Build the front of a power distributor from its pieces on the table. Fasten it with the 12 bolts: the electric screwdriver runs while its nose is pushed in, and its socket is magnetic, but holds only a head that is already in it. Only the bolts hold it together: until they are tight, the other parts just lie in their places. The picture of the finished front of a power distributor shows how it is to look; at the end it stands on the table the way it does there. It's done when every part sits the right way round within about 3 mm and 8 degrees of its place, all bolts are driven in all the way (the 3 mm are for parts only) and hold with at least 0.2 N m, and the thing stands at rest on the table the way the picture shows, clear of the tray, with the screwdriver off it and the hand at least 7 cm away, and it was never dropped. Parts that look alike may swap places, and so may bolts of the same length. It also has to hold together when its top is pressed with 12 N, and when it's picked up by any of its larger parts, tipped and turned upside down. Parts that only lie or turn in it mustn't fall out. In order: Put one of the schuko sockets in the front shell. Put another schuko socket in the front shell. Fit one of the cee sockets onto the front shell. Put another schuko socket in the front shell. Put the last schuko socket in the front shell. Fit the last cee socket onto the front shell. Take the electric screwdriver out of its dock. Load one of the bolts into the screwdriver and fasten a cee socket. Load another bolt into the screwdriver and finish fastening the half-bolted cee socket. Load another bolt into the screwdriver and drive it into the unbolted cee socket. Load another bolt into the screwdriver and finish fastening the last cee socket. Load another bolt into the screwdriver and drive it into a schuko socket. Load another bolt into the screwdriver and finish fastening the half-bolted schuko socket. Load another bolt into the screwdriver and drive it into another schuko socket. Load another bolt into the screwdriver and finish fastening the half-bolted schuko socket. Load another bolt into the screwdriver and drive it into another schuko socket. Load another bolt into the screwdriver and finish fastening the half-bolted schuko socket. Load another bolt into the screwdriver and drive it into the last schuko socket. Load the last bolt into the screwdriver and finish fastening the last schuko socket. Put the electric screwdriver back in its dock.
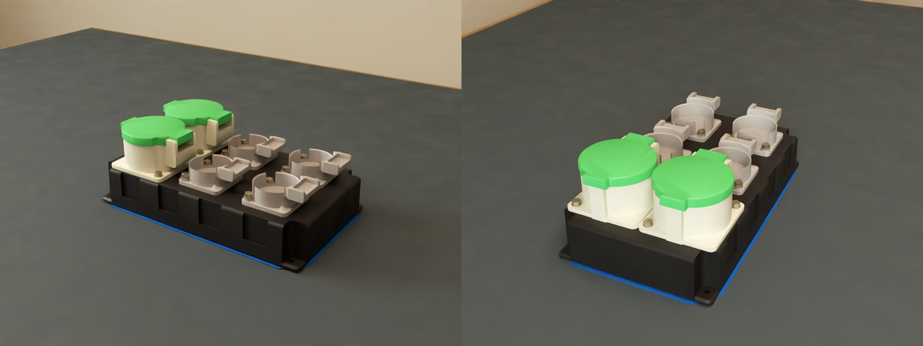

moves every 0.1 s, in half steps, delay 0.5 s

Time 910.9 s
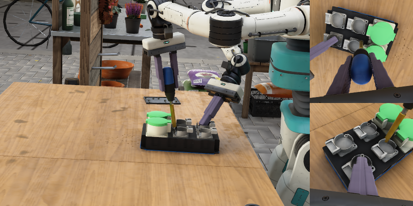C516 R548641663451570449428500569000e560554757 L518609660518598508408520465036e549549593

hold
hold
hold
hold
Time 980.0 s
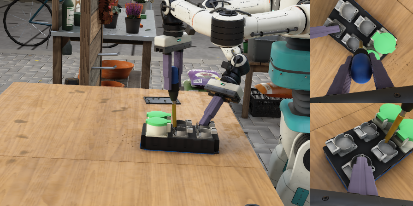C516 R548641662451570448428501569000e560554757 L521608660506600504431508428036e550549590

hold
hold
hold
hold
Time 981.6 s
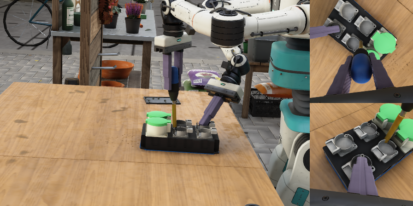C516 R548641662451570448428501569000e560554757 L521608660506600504431508428036e550549590

hold
hold
hold
hold
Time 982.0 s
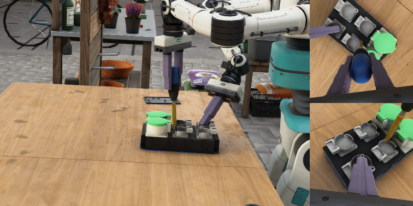C516 R548641662451570448428501569000e560554757 L521608660506600504431508428036e550549590

hold
hold
hold
hold
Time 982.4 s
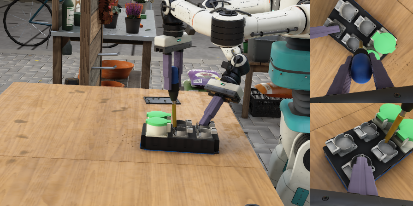C516 R548641662451570448428501569000e560554757 L521608660506600504431508428036e550549590

hold
hold
hold
hold
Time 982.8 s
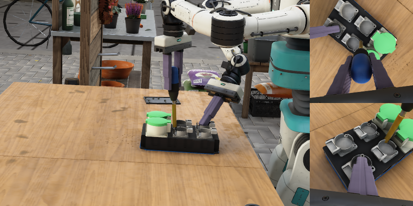C516 R548641662451570448428501569000e560554757 L521608660506600505431508428036e551549590

hold
hold
hold
hold
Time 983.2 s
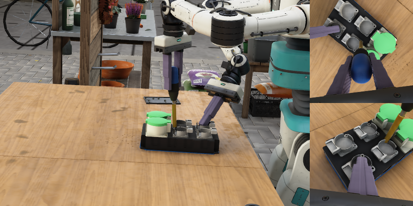C516 R548641662451570448428501569000e560554757 L521608660506600505431508428036e550549590

hold
L498500496506498495500
L498498492508498494500
L497498490512498492500
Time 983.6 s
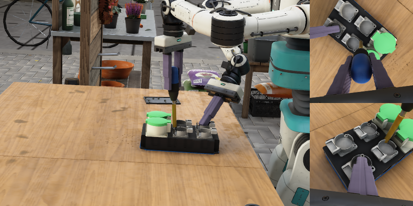C516 R548641662451570448428501569000e560554757 L521608660506600504431508428036e550549590

L497498490512498492500
L497498490513500494500
L496496488513500494500
L496496487513498491500
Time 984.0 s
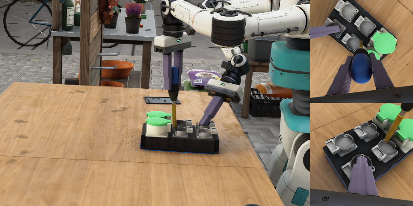C516 R548641662451570448428501569000e560554757 L521609659506600506431509428036e551549590

L496494487513498491500
L496494487514498493500
L495494485516498492500
L494494487513498491500
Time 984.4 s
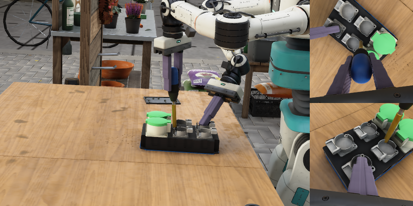C516 R548641662451570448428501569000e560554757 L521609658507599510431512429036e553550586

hold
hold
hold
hold
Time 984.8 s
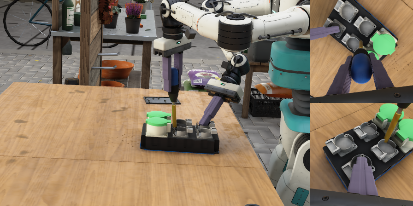C516 R548641662451570448428501569000e560554757 L521609657507599514431515429036e554550583

hold
hold
hold
hold
hold
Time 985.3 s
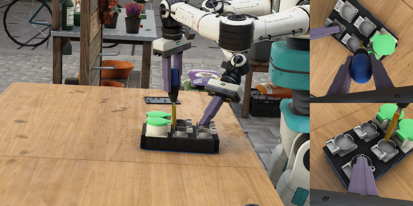C516 R548641662451570448428501569000e560554757 L520609656507599515431516429036e555550583

hold
hold
hold
hold
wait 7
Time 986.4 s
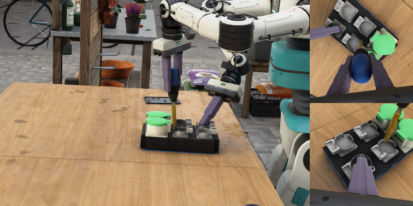C516 R548641662451570448428501569000e560554757 L520609656507599514431516429036e555550583

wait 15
L493494490511498490500
L491494491510498488500
L489494492509498487500
L487494491511498486500
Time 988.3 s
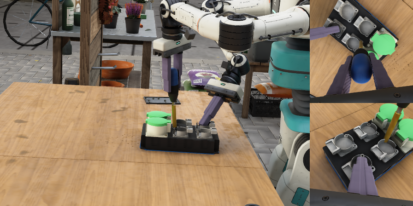C516 R548641662451570448428501569000e560554757 L520609656507599515431516429036e555550583

L487494491510498484500
L486494494508498485500
L488494495506498486500
L487494495508498485500
L487496495508498485500e494494510
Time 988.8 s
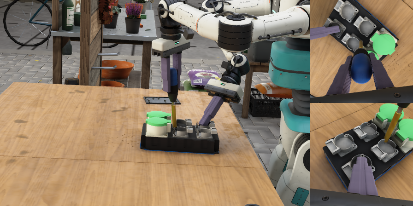C516 R548641662451570448428501569000e560554757 L520609656509599514431516429036e554550584

L487496495505498484500
L486496498504498485500
L486494498504498485500
L486494498504498485500
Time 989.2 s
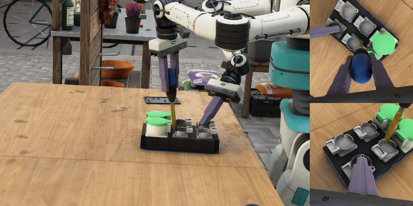C516 R548641662451570448428501569000e560554757 L519609657512598513432518429036e553550586

L486494498505498487500
L487494500503498487500
L488494504499498489500
L492494506
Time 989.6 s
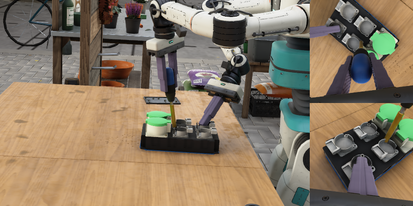C516 R548641662451570448428501569000e560554757 L518609658515598510432518429036e551549590

hold
L495494503504500494500
hold
hold
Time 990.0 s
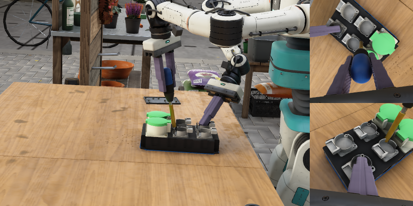C516 R548641662451570448428501569000e560554757 L517609658519598509433520429036e549549592

hold
hold
hold
hold
hold
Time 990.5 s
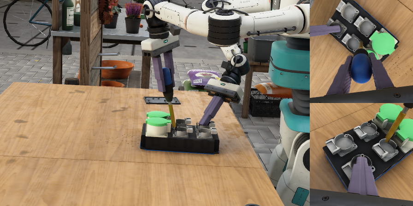C516 R548641662451570448428501569000e560554757 L516609658520598508433519428036e549549594

hold
hold
hold
hold
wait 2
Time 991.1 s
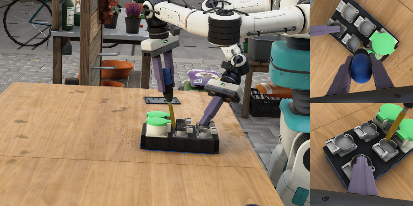C516 R548641662451570448428501569000e560554757 L516609658520598508433520428036e549549594

hold
hold
hold
hold
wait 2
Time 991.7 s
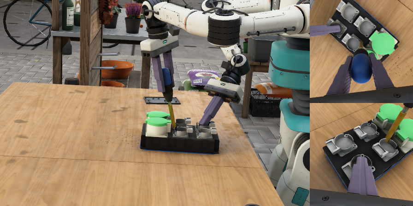C516 R548641662451570448428501569000e560554757 L516609658521597508433520428036e549549594

hold
hold
hold
hold
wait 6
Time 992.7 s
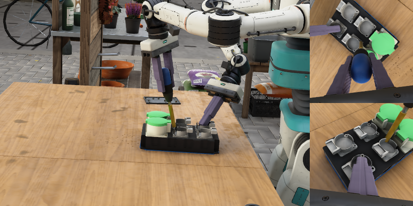C516 R548641662451570448428501569000e560554757 L516609658521597508434521428036e549549594

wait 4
L500492504501500497500
L504492507500500500500
L506494508499500503500
L509494509500502504500
L511496508498502505500
L512496507498502505500
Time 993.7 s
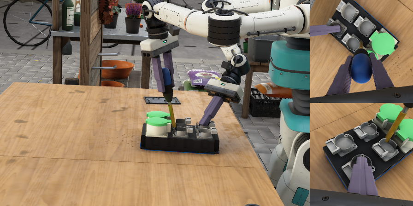C516 R548641662451570448428501569000e560554757 L516609658521597508434520428036e549549594

L512496507498502505500
L512498507498500505500
L512498505500500504500
L506500504502500499500
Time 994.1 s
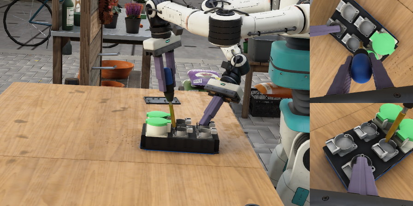C516 R548641662451570448428501569000e560554757 L517609658518598507433517428036e549549593

L504500503501500497500
hold
hold
hold
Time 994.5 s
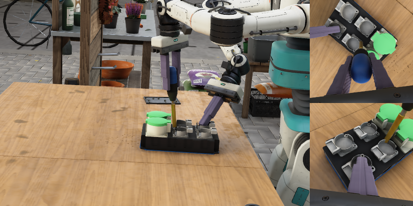C516 R548641662451570448428501569000e560554757 L520609660509600504431509428036e550548591

hold
hold
hold
hold
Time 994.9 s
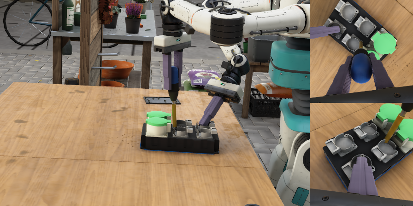C516 R548641662451570448428501569000e560554757 L521608660507600503431507428036e550548591

hold
hold
hold
hold
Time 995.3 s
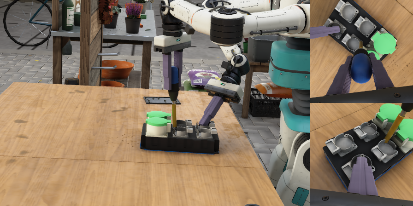C516 R548641662451570448428501569000e560554757 L521608660507600503431507428036e550548591

hold
hold
hold
hold
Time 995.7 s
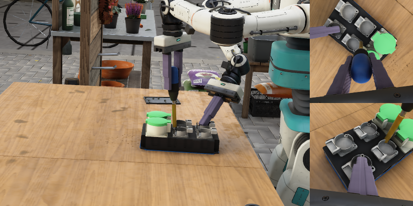C516 R548641662451570448428501569000e560554757 L521608660507600503431507428036e550548591

hold
hold
hold
hold
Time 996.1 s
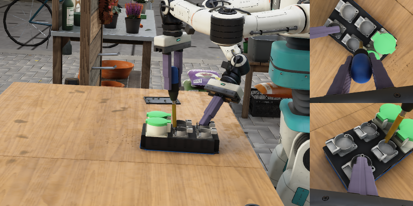C516 R548641662451570448428501569000e560554757 L521608660507600503431507428036e550548591

hold
hold
hold
hold
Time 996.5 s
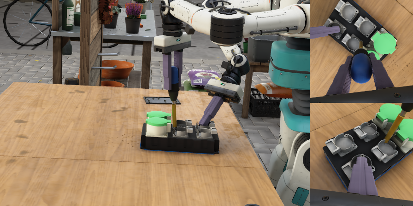C516 R548641662451570448428501569000e560554757 L521608660507600503431507428036e550548591

hold
hold
hold
hold
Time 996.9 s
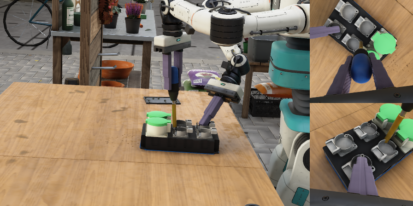C516 R548641662451570448428501569000e560554757 L521608660507600503431507428036e550548591

hold
hold
hold
hold
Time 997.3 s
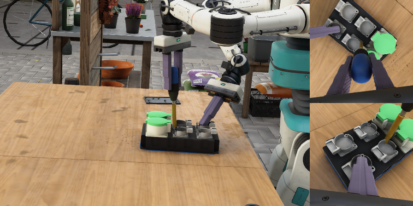C516 R548641662451570448428501569000e560554757 L521608660507600503431507428036e550548591

hold
hold
hold
hold
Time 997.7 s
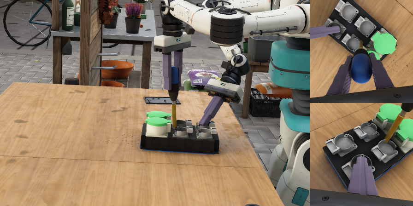C516 R548641662451570448428501569000e560554757 L521608660507600503431507428036e550548591

hold
hold
hold
hold
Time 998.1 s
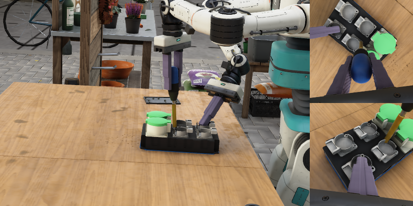C516 R548641662451570448428501569000e560554757 L521608660507600503431507428036e550548591

hold
hold
hold
hold
